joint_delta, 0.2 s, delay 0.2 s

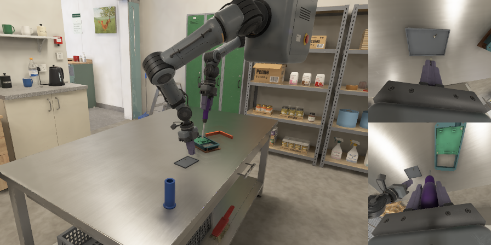R joints 85 25 -114 110 -51 -5 -2, 361 -27 252, -9 28 -96, -13 -96 -27, 34. L joints 49 41 -99 97 -55 -22 -50, 292 179 71, -16 -13 -98, -11 -98 15, 2. Torso joints 594. Base. Camera -387 1042 561, 62 -73 -29, -76 -65 3

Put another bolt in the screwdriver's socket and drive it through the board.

R490566471536601525299490 L493541472548603487313498 T498
